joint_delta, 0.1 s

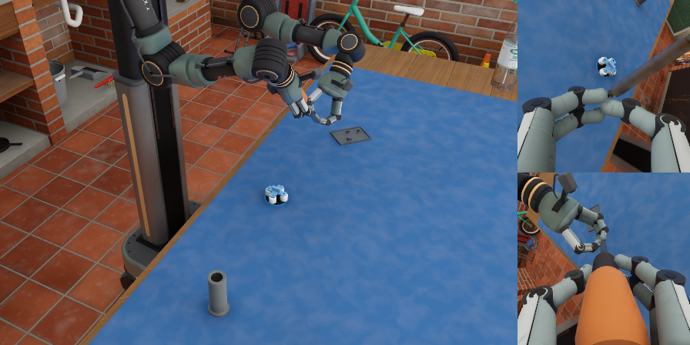R joints 11 -5 102 38 -106 67, 474 -55 288, 3 67 -75, 60 -61 -52, 22, tips 0 -19 145, 12 20 146, -12 19 146. L joints 13 -4 77 41 -92 48, 473 47 174, -6 -70 -71, -67 -50 55, 0, tips 0 6 130, 12 -5 131, -12 -6 129. Torso joints 889. Base. Camera 958 -1062 924, -41 68 -61, 85 53 1

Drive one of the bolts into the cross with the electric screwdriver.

R500500502500499501485t500522490i500479491m500481492 L499498502498499501501t500498498i500504498m500500500 B500500500
